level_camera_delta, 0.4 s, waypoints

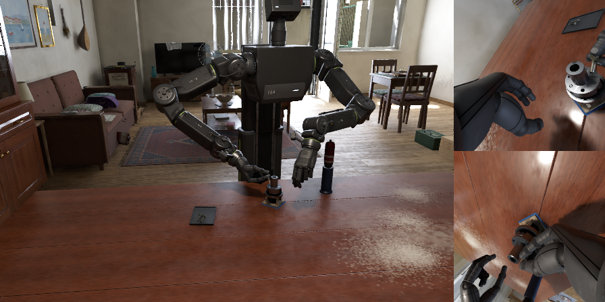R 132 481 1110, 91 -12 -40, 10 99 -8, 2, tips 12 33 105, 20 46 106, 5 47 105, -8 34 52, -18 34 47. L 241 484 1047, 0 100 0, 51 0 86, 30, tips 12 -18 104, 20 -61 105, 5 -61 105, -8 -34 55, -18 -33 50. Base. Camera 582, 0 33 94, 100 1 0

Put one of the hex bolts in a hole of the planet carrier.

R495506498486503483499t501505499i499496499m500498499r500500501l500500500 L500500500500500500499t500500500i500500500m500500500r500500500l500500500 B500500500
